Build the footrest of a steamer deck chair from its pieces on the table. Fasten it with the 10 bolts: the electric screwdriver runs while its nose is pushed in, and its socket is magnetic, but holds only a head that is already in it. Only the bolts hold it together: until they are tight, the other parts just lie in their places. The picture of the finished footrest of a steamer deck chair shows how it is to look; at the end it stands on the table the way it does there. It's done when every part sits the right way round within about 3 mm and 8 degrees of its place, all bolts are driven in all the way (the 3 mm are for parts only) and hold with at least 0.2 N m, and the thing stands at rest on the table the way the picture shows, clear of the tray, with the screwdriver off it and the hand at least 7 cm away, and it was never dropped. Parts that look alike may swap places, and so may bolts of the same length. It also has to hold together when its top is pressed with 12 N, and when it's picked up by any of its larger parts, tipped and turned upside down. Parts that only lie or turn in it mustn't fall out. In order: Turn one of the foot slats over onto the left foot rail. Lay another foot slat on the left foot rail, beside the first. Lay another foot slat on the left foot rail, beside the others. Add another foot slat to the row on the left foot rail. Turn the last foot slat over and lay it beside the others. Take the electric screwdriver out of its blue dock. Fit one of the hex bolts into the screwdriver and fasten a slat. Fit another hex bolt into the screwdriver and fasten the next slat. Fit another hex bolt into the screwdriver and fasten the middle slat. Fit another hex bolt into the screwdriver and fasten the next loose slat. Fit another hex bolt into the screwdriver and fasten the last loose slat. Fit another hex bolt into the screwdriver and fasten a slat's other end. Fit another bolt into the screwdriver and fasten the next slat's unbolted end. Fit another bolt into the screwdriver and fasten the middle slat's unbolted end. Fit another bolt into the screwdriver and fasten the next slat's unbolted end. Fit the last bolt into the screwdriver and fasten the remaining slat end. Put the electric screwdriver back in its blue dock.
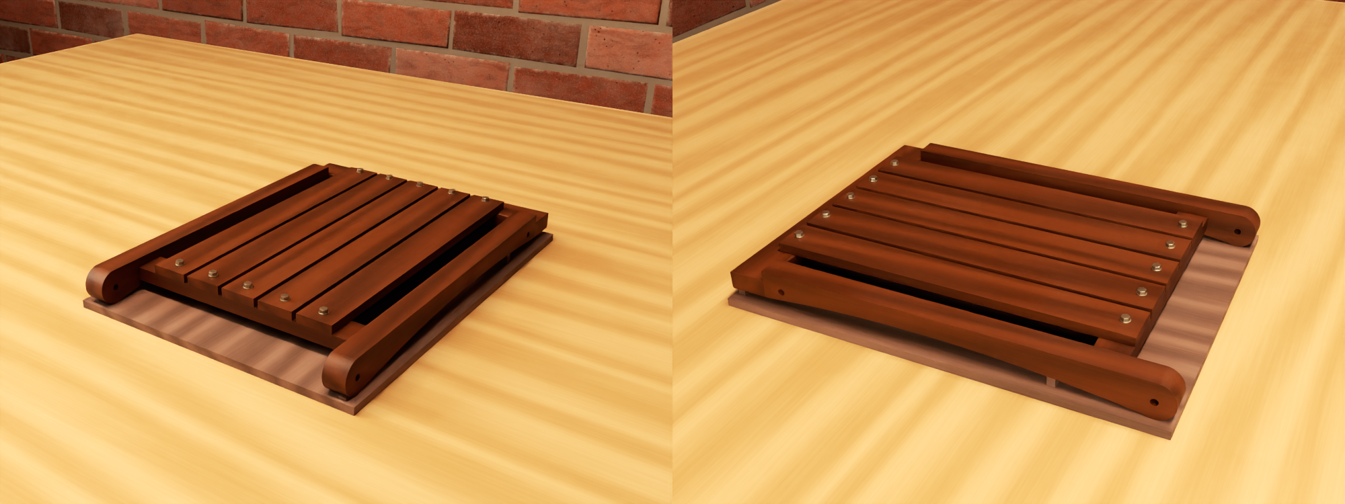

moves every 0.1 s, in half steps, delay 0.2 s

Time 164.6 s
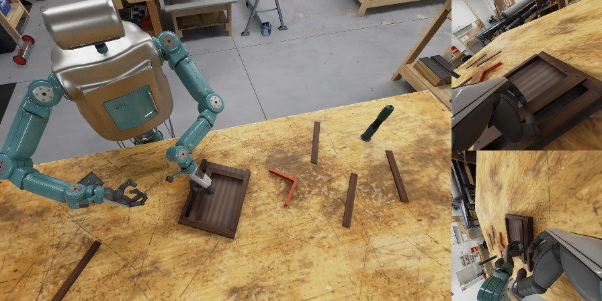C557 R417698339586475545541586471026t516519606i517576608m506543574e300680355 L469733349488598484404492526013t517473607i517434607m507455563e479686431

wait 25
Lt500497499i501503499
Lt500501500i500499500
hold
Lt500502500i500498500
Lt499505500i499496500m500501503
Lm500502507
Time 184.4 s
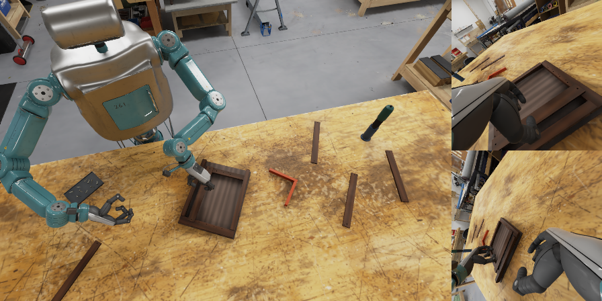C557 R402708325571515569544568441022t517521607i517573608m506543574e300677352 L469721349488598484404492526019t517478607i517429607m506457574e482682429

R447528441447470512500
R449526441447470512500
R447528441447468512500
R445528440449468514500e510484486
R447526441449468512500
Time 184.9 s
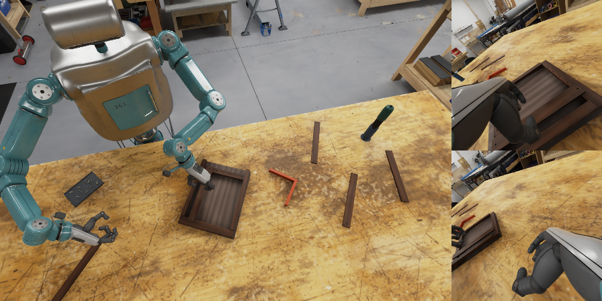C557 R386717309547555569557541428023t517521607i517573608m506543575e303674349 L469721349488598484404493526019t517478607i517429607m506457574e482682429

R447526439449468512500
R446526436450466510500
R442526432450466510500
R443526430452466510500
R444526432454466509500
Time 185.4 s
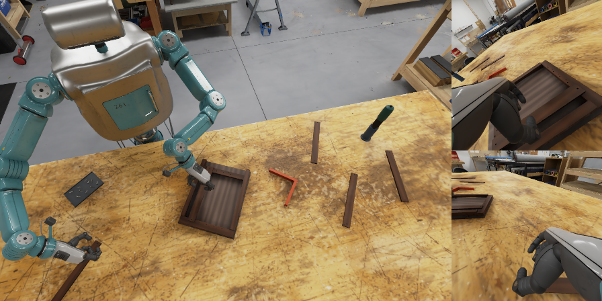C557 R370725292522586546575516435023t517521607i517573608m506543575e307672346 L469721349488598484404493526019t517478607i517429607m506457574e482682429

R448526437456468507500
R453530442463472506500
R463530455471480505500
R476530472481486505500
R486524486489492502500
